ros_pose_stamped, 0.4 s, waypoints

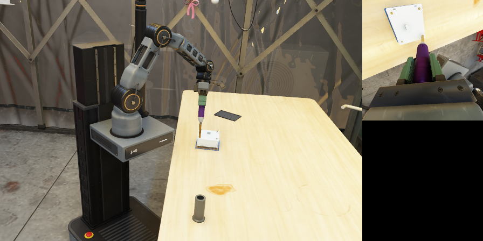R 167 389 978, 28 -29 -91, 63 -67 41, 32. Base. Camera 1265 -820 1613, -65 63 -41, 68 73 5
pose: {position: {x: 0.1674, y: 0.3893, z: 0.9781}, orientation: {x: 0.909, y: 0.361, z: 0.080, w: 0.192}}
gripper: {position: 0.0318}
base: {forward: 0.0000, left: 0.0000, turn_left: 0.000}

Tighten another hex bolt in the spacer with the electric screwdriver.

pose: {position: {x: 0.1677, y: 0.3882, z: 0.9857}, orientation: {x: 0.909, y: 0.362, z: 0.075, w: 0.191}}
gripper: {position: 0.0006}
